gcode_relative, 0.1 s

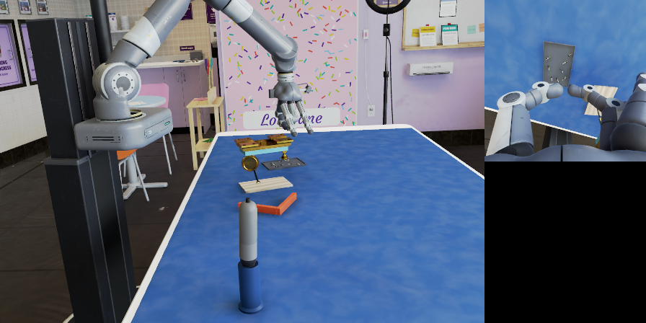R 506 384 142, 1 -1 -100, 56 -83 1, 7, tips 0 -16 158, 30 124 157, 0 14 160, -30 124 158. Base. Camera 780 -1210 504, -26 92 -28, 96 26 -6

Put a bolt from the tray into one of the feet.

G91 G1 X-4.6 Y-1.7 Z-18.0 A0.0 B0.3 C7.7 S6.4
